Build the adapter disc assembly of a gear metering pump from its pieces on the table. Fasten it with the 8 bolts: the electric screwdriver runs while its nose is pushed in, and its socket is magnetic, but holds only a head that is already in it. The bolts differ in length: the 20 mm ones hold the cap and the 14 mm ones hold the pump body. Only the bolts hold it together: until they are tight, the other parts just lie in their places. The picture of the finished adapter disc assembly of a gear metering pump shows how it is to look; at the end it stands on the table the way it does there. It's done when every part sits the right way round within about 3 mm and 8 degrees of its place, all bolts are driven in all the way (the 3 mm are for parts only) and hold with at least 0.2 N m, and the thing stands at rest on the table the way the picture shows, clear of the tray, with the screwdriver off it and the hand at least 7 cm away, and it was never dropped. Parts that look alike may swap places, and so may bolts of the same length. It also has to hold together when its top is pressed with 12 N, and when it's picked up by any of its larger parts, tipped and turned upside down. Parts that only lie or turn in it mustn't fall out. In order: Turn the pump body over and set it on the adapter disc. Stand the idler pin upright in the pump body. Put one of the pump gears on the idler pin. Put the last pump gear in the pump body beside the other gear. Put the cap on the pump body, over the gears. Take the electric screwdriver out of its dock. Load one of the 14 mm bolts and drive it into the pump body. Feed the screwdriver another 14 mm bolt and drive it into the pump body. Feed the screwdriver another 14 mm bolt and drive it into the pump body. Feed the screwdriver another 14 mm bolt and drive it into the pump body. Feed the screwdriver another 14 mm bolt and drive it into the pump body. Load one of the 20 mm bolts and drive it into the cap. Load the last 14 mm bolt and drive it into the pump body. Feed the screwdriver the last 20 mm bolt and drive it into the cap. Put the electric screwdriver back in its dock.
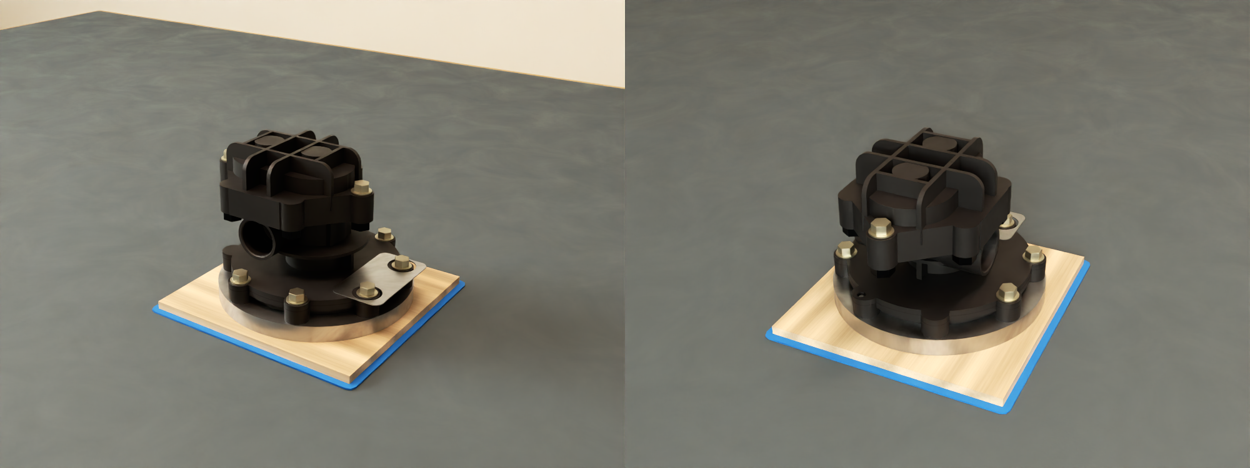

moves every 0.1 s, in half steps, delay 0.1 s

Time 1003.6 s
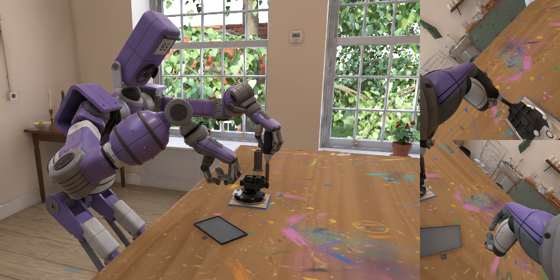C513 R508576450501600500599499490000t518536607i518558608m506543574r490540566e419564441 L553573529506600501419504559021t515471624i523434625m506438625r490457556e518549614

hold
L498510499t505465485
Lm500511496
hold
L500510500t506466485
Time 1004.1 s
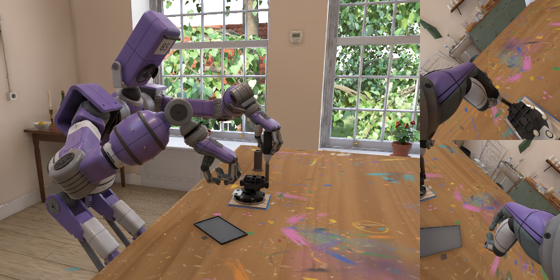C513 R508576450501600500599499490000t518536607i518558608m506543574r490540566e419564441 L553574529506600501419504559021t515471624i523434625m506437625r490457556e518549615

Lm500510496
L500510500
Lt505467486
hold
hold
